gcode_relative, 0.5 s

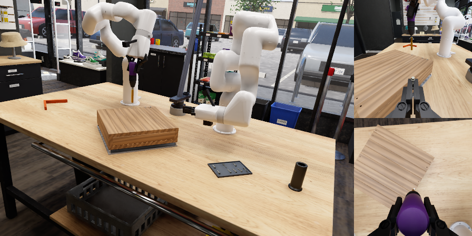R 331 -84 302, 37 -2 -93, -7 -100 -1, 36. L 302 223 151, 8 -99 -8, -100 -8 0, 2. Camera 1324 738 522, -82 -46 -34, -51 85 9

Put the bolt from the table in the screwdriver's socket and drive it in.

T1 G91 G1 X-3.2 Y52.8 Z69.5 A0.2 B0.2 C6.0 S0.9
T2 G91 G1 X0.0 Y0.0 Z0.0 A0.0 B0.0 C0.0 S0.2
